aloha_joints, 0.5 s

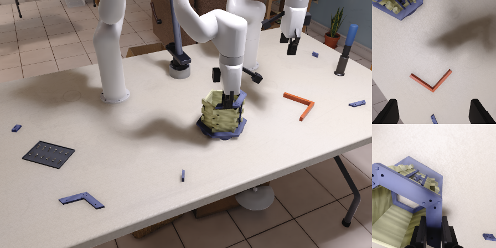R joints 68 16 -36 111 11 56 -44, 489 -37 922, 0 0 -100, 94 -33 0, 19. L joints 39 -25 -22 132 -10 71 -91, 410 253 1031, 0 0 -100, -92 38 0, 89. Camera 1307 -566 1572, -72 33 -62, 42 91 0
[0.674, -0.440, -0.390, 2.310, -0.168, 1.243, -1.591, 1.00, 1.183, 0.286, -0.632, 1.941, 0.197, 0.981, -0.773, 0.22]

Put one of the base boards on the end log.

[0.675, -0.440, -0.390, 2.310, -0.167, 1.244, -1.592, 1.00, 1.174, 0.303, -0.624, 1.950, 0.210, 0.956, -0.784, 0.11]
